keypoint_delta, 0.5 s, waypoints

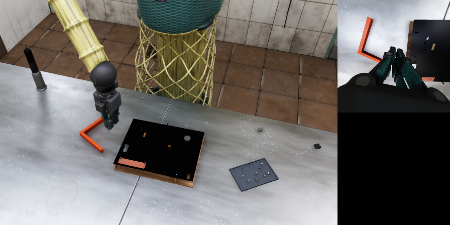R -216 899 804, -2 100 1, 86 2 -51, 4. Base. Camera 1762, 0 73 69, 100 0 0

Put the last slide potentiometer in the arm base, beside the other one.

R563518473501500491497500505 B500500500
